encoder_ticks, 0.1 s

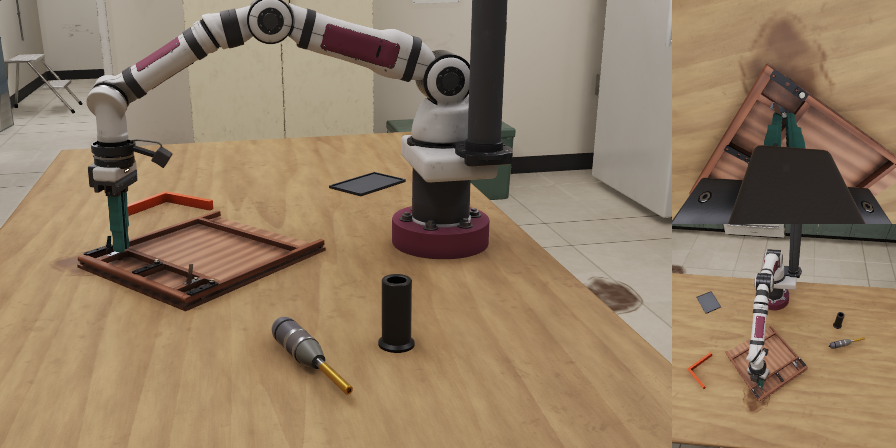R joints 1 64 55 -19 69 0, 550 -6 797, 4 0 -100, -32 -95 -1, 6. Camera 360 1285 1254, -13 -94 -33, -99 14 -2
2055,2781,2677,1836,2829,2043,6

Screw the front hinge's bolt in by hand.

2057,2790,2662,1838,2843,2035,21
